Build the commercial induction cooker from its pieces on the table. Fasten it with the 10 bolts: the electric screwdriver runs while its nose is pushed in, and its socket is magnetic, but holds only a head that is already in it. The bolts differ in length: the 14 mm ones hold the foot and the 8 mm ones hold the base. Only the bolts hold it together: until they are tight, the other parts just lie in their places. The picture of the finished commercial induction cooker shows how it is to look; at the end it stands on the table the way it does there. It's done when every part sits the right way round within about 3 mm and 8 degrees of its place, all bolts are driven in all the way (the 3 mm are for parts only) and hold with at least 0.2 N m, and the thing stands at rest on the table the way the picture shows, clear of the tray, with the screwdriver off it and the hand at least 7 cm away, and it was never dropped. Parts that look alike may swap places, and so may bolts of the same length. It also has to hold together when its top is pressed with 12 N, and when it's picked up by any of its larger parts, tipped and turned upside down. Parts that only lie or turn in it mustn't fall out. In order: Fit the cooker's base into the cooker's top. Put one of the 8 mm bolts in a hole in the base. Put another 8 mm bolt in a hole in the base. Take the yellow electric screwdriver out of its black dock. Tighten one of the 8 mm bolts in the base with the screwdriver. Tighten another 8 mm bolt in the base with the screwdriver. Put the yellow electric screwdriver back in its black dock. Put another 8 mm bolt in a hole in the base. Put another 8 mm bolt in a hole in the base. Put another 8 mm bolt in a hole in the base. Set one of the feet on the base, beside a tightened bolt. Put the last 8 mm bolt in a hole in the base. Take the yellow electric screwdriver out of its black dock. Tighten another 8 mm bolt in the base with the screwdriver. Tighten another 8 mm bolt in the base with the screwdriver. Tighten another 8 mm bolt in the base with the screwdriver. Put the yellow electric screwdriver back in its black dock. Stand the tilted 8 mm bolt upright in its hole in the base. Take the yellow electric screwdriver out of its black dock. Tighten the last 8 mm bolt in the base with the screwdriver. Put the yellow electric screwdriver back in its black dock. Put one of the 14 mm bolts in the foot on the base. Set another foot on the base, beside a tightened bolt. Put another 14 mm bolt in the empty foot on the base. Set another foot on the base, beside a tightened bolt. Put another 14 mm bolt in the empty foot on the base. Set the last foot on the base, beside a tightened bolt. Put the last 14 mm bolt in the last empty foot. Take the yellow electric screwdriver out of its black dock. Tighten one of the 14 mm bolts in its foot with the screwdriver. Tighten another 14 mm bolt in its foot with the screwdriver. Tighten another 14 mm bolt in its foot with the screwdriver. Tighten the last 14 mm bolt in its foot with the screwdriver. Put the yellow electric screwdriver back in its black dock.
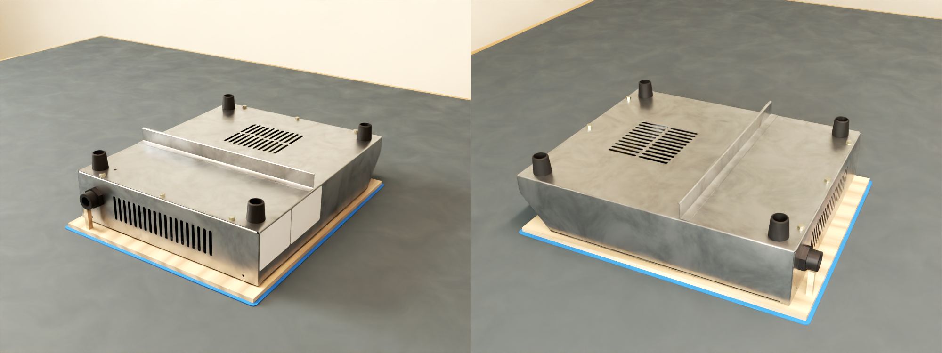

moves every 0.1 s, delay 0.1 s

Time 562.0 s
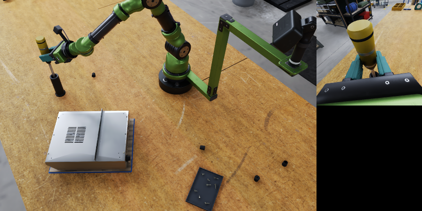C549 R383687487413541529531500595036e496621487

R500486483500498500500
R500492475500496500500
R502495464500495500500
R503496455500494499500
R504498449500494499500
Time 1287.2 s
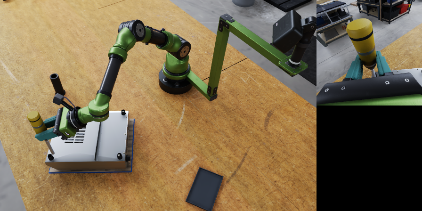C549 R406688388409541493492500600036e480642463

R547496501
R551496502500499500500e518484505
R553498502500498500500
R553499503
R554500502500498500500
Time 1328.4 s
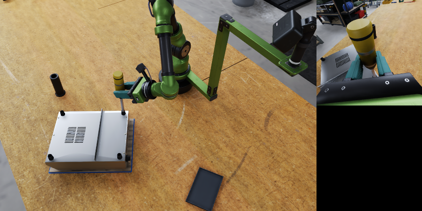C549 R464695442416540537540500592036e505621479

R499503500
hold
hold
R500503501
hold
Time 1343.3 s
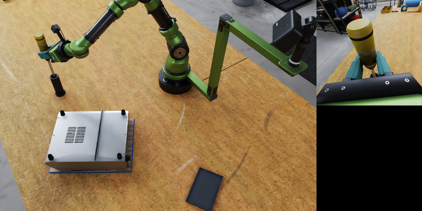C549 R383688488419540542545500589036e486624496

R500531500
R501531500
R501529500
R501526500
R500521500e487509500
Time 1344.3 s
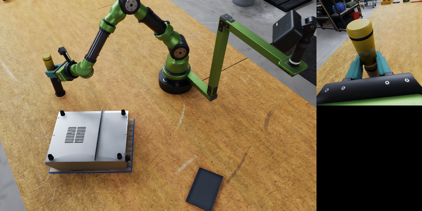C549 R383711488419541541545500589036e475632493

hold
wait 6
R500502500500500499526
hold
hold
R500502500500500500500
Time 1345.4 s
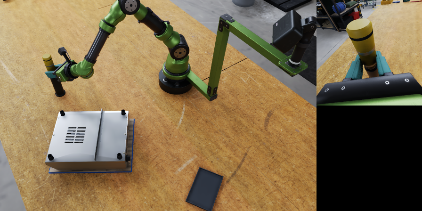C549 R383711488419541541545500589036e475632493

hold
R500500500
hold
R503498498
R508496496
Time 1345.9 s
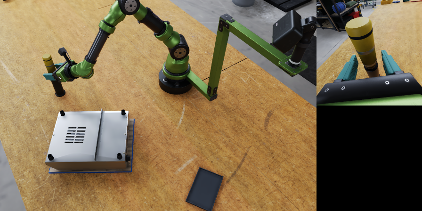C549 R383712487419541542545500589062e475632493

R514493493
R520489490
R519489491
R513493493
R507497496
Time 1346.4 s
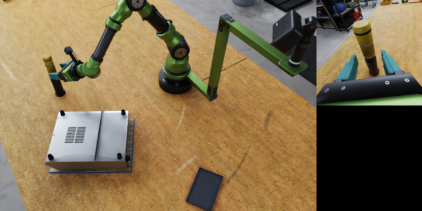C549 R391707484419541541545500589062e480628492

hold
hold
R500500500
hold
hold
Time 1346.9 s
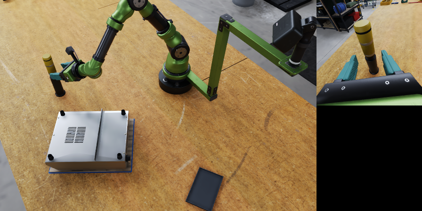C549 R392707483419541541545500589062e481627492

hold
hold
hold
hold
hold
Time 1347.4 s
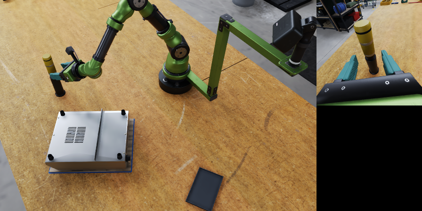C549 R392707483419541541545500589062e481627492

done
